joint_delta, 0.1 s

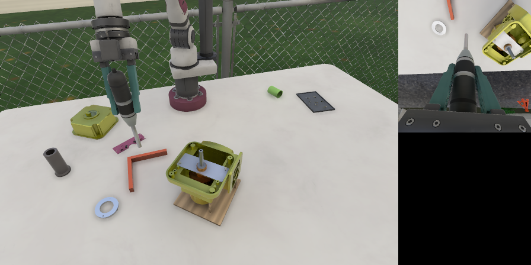R joints 29 16 91 -5 60 -41, 438 -200 291, 40 -4 -92, 16 99 2, 36. Camera 866 -125 561, -74 15 -65, 22 97 -4

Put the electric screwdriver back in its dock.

R552504501471490575490
